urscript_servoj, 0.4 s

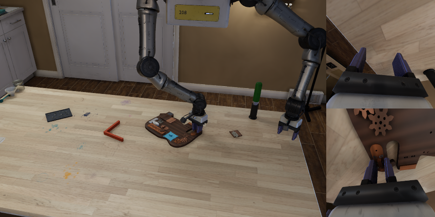R joints 28 2 -116 70 29 -59 -43, 167 45 794, 0 0 -100, -57 -82 0, 21. L joints -7 62 -58 78 51 -27 -7, 163 516 825, 1 0 -100, -56 -83 -1, 68. Torso joints 717. Base. Camera 1524 134 1780, -83 -17 -53, -20 98 0
servoj([0.4966, 0.0266, -2.0169, 1.2155, 0.5104, -1.0222, -0.7479]) # right
rq_move(199) # right
servoj([-0.1267, 1.0802, -1.0070, 1.3588, 0.8897, -0.4706, -0.1228]) # left
rq_move(71) # left
set_torso([0.717])
set_base([0.000, 0.000, 0.0000])

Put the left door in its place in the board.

servoj([0.5062, 0.0359, -2.0139, 1.2499, 0.5095, -1.0435, -0.7401]) # right
rq_move(194) # right
servoj([-0.1262, 1.0795, -1.0071, 1.3580, 0.8899, -0.4706, -0.1234]) # left
